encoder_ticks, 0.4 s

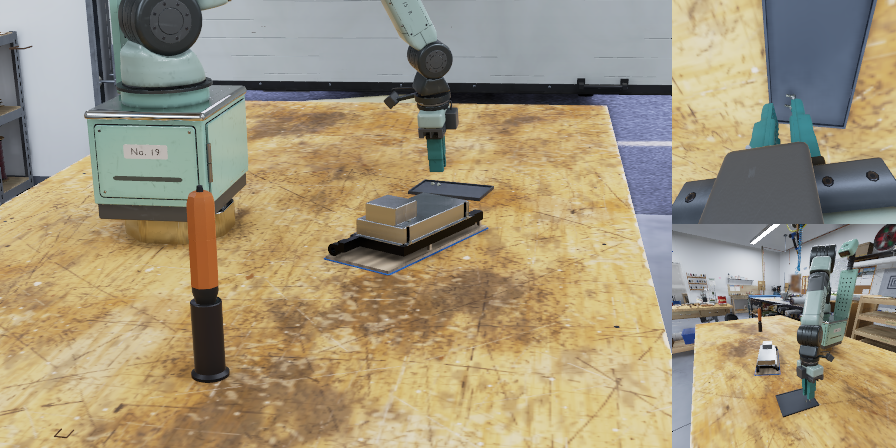R joints -38 60 0 90 14 23 30, 432 329 49, 6 16 -99, -7 -98 -16, 16. Camera 637 -1728 570, -19 94 -30, 98 19 -2
1618,2730,2046,3072,2204,2305,2386,16

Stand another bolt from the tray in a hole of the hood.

1529,2780,1938,2981,2241,2433,2571,16
